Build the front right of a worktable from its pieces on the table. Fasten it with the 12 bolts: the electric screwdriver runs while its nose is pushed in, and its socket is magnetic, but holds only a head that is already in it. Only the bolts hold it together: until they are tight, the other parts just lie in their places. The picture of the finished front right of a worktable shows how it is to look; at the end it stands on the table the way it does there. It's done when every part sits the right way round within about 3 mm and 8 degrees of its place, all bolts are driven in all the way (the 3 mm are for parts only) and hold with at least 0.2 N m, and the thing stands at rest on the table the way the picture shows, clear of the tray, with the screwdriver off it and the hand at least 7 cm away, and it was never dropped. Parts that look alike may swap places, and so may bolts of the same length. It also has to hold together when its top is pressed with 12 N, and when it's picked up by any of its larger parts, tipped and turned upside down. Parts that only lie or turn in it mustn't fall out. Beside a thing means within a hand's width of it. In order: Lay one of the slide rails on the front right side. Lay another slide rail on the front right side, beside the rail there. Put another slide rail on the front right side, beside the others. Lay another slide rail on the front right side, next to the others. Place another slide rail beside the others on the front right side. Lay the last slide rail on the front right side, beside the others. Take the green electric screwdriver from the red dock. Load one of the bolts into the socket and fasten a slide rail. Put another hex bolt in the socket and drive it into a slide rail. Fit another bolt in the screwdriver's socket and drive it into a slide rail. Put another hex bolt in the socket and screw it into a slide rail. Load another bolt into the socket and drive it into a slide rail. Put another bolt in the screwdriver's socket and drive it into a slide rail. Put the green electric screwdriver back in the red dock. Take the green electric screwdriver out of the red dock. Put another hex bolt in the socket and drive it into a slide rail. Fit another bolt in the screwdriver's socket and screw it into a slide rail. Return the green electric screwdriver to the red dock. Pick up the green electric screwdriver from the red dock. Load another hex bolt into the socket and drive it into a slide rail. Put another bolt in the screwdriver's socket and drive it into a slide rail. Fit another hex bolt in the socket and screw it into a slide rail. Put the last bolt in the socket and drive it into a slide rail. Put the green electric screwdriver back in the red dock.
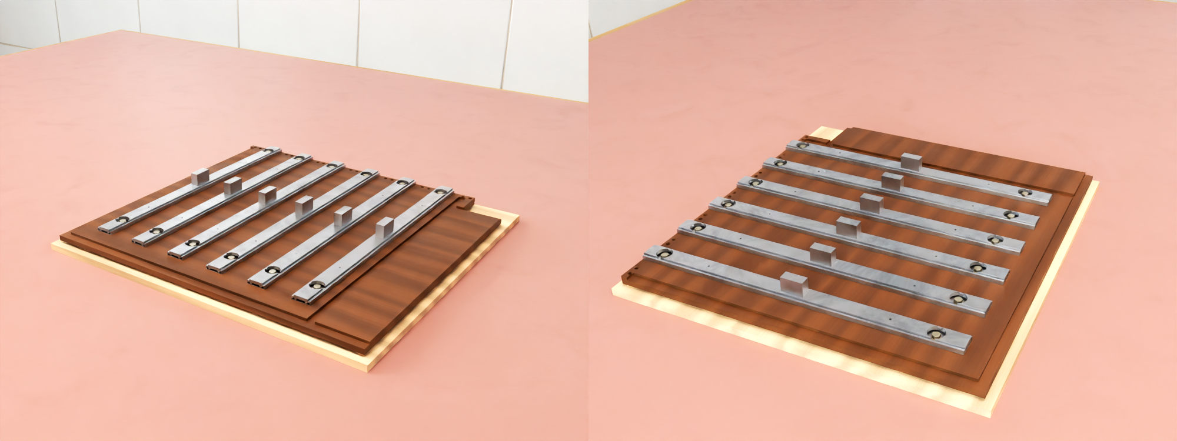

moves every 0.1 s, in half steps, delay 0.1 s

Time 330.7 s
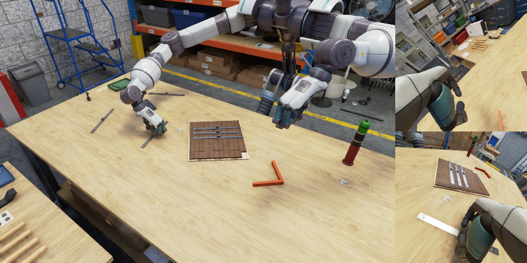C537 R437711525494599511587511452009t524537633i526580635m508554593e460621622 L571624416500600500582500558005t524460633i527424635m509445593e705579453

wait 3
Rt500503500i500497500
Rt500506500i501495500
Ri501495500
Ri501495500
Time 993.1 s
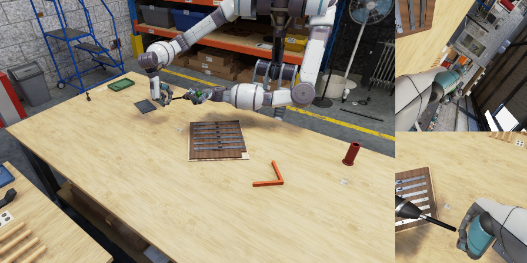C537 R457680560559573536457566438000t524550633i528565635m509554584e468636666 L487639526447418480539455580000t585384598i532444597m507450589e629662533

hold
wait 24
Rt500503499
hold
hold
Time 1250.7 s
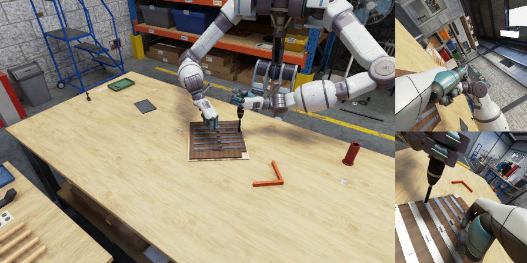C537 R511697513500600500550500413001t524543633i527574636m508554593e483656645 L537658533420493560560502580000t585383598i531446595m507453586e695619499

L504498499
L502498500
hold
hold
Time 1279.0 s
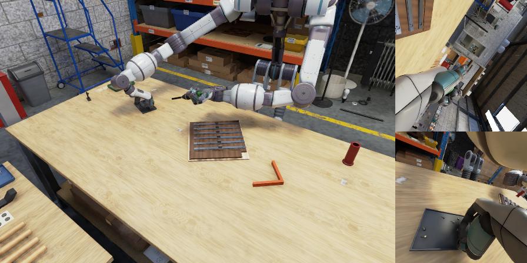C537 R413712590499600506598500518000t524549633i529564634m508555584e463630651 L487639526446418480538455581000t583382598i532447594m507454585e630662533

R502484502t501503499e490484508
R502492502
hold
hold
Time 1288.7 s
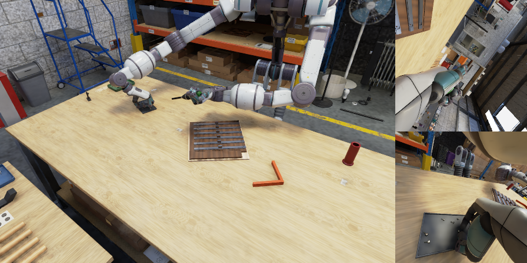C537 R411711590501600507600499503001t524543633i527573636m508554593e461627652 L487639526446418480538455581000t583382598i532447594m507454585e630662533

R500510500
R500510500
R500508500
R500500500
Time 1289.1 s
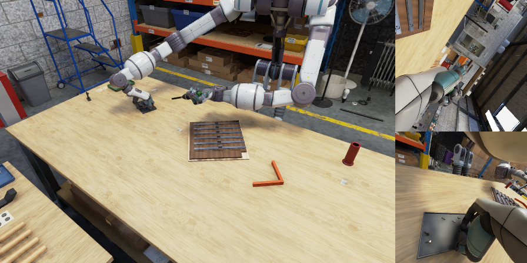C537 R411713591501600506600499501000t524543633i527573635m508554593e462628651 L487639526446418480538455581000t583382598i532447594m507454585e630662533

hold
R500500500
hold
hold
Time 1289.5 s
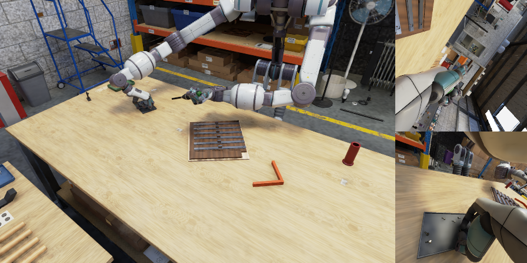C537 R411712591501600507600499501000t524543633i527573635m508554593e462628652 L487639526446418480538455581000t583382598i532447594m507454585e630662533

hold
hold
hold
hold
hold
hold
hold
Ri499501500
Rt500499500
Ri499501501
hold
hold
Rt500501500
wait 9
Ri500501500
hold
hold
hold
hold
hold
hold
hold
Rt500502500i500498500
R502500500t500505500i500495500
hold
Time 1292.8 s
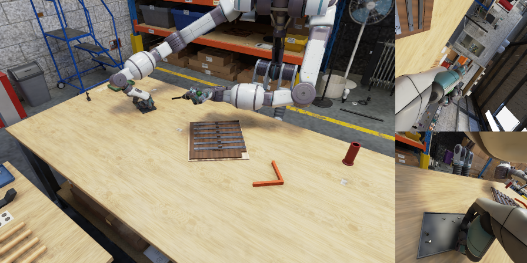C537 R411712591501600507600499501000t524544633i527573635m508554593e462628652 L487639526446418480538455581000t583382598i532447594m507454585e630662533

Rt500504500i501495500
Rt500503500i501495500
R500502502t500503500
Rt500500499i500499499
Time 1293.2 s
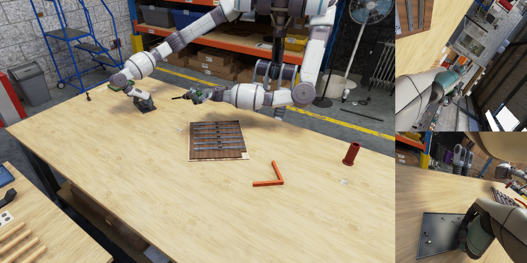C537 R411712591501600507600499501000t524549633i528567635m508554593e462628652 L487639526446418480538455581000t583382598i532447594m507454585e630662533

R500504500t500502499i500498499m500500497
Rm500499496
R500502500
Rm500500496
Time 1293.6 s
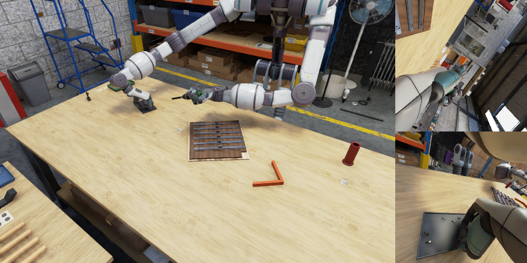C537 R411713591501600507600499501000t524550633i528565634m508554590e462628652 L487639526446418480538455581000t583382598i532447594m507454585e630662533

Rm500500496
Rm500500496
R500504500m500501497
hold
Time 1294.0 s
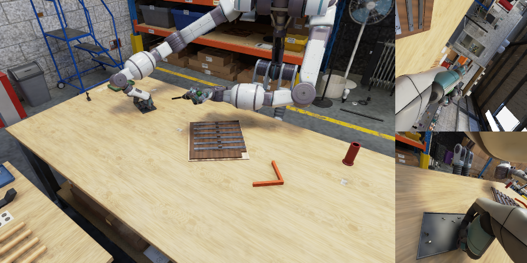C537 R411713591501600507600499501000t524550633i528565635m509554585e462628652 L487639526446418480538455581000t583382598i532447594m507454585e630662533

hold
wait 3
Re517528492
hold
R502498500
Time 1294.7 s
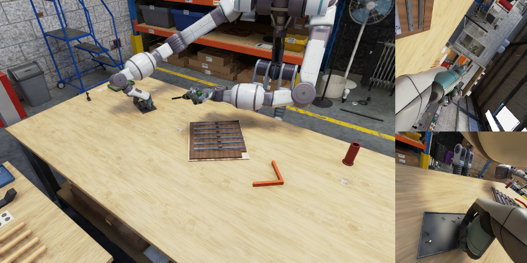C537 R411713591501600506600499501000t524550633i528565634m509555584e463630651 L487639526446418480538455581000t583382598i532447594m507454585e630662533

R500490500t501502499
R500484500
R500482502
R500488502
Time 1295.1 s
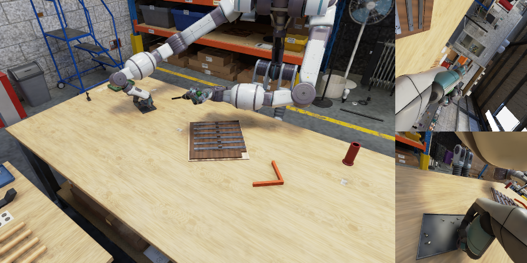C537 R411710591501600507600499501000t524550633i528565635m509555584e464631652 L487639526446418480538455581000t583382598i532447594m507454585e630662533

Rt500502499
R500498500
hold
hold
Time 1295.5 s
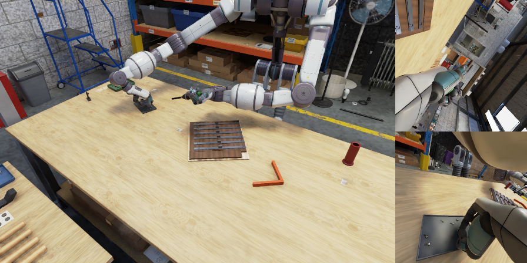C537 R411709591501600507600499501000t524550633i528565635m509555584e463631652 L487639526446418480538455581000t583382598i532447594m507454585e630662533

hold
hold
R500500500
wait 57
R500490500
R502474500500502500500e489480515
R504466499505508503500
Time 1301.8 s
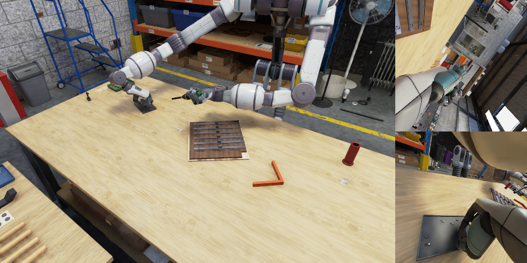C537 R411709591501600507600499501000t524550633i528565635m509555584e463630653 L487639526446418480538455581000t583382598i532447594m507454585e630662533

R504470501511516506500
R506484501515522505500
R506490499515524505500
R506496499514524507500
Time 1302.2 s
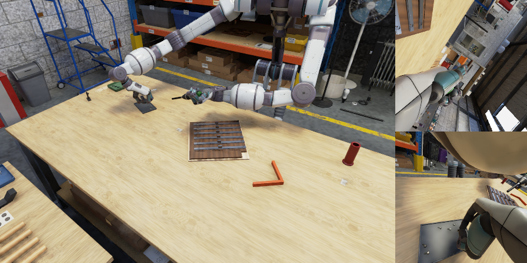C537 R412703591499599514600503491000t524550633i528565635m509555584e462627656 L487639526446418480538455581000t583382598i532447594m507454585e630662533

R506496499514524507500e497496513
R508496500514524507500
R508496498514524507500
R508494498513524505500
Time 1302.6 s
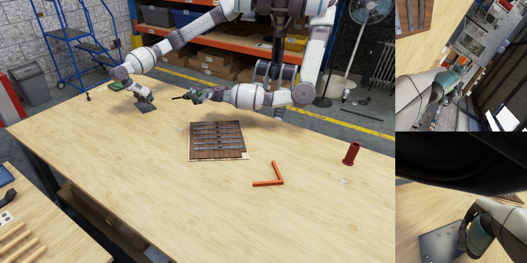C537 R413702591497597525596510474000t524550633i528565635m509555584e461627658 L487639526446418480538455581000t583382598i532447594m507454585e630662533

R506496499513524505500
R508500498513524505500
R508498498514524507500
R508498498514524507500
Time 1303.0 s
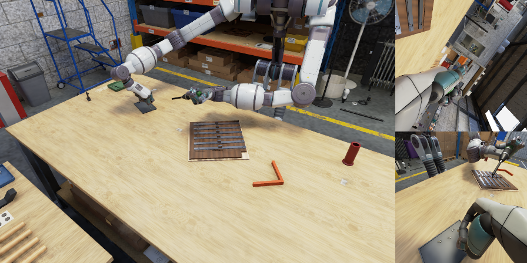C537 R415701591498593536589518458000t524550633i528565635m509555584e462627659 L487639526446418480538455581000t583382598i532447594m507454585e630662533

R507496496511524506500
R507496494511524506500
R507496496512524508500
R508496498512524508500
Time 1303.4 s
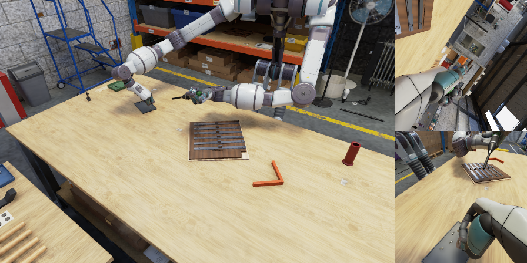C537 R417700591501589545579526445000t524550633i528565635m509555584e462628660 L487639526446418480538455581000t583382598i532447594m507454585e630662533

R510496498511526506500
R509496496511526506500
R507496496511526506500
R505496497510524506500
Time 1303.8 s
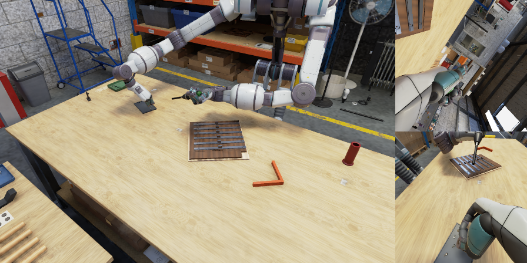C537 R419699591506585553566536434000t524550633i528565635m509555584e462628662 L487639526446418480538455581000t583382598i532447594m507454585e630662533

R505496497510524506500
R507496494510526506500
R507496494510526506500
R509498494510526506500
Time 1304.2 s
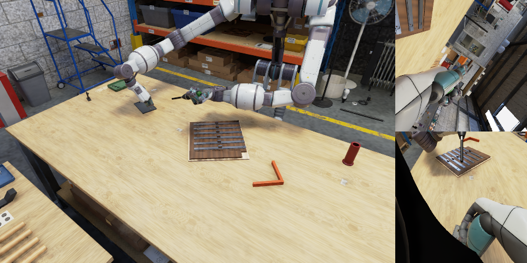C537 R420698590513581557551544426000t524550633i528565635m509555584e462628663 L487639526446418480538455581000t583382598i532447594m507454585e630662533

R509498494510526506500
R509496496510526506500
R509496496509526504500
R509496496507528505500
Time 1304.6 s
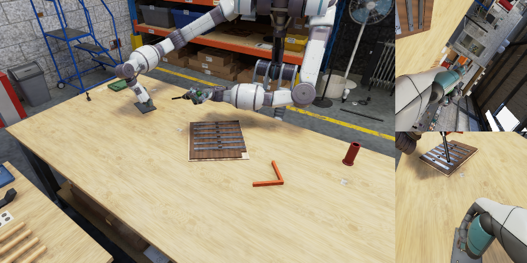C537 R422698589521577560534552421000t524550633i528565635m509555584e463628665 L487639526446418480538455581000t583382598i532447594m507454585e630662533

R507498494508528507500
R505498495508526507500
R507496494507526505500
R507496494507528505500
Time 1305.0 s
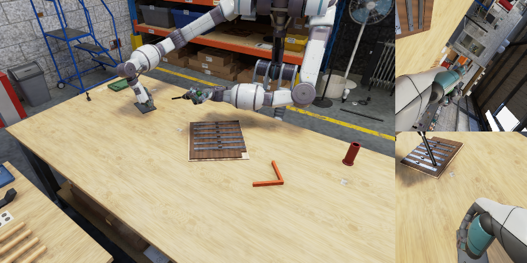C537 R424697587531574559516558420000t524550633i528565635m509555584e463629667 L487639526446418480538455581000t583382598i532447594m507454585e630662533

R507498494507528505500
R509498496507526505500
R509498494507526505500e499492515
R507498494505528505500
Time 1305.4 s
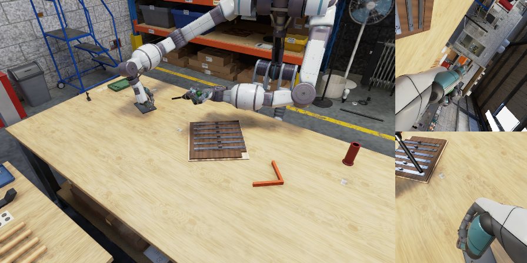C537 R426696586540572556497562422000t524550633i528565635m509555584e463629669 L487639526446418480538455581000t583382598i532447594m507454585e630662533

R507496492505528505500
R509496494505528505500
R507494494505528503500
R507496494505528503500
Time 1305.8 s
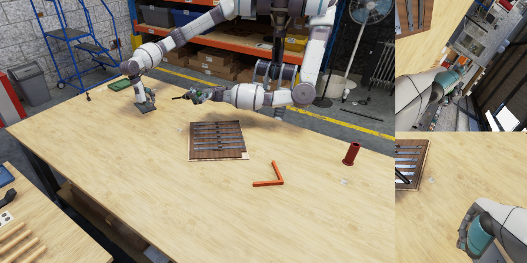C537 R428696584549571550479566427000t524550633i528565635m509555584e463628672 L487639526446418480538455581000t583382598i532447594m507454585e630662533

R507498494505528505500
R507498494505524505500
R505496495503520503500
R503498495502514502500
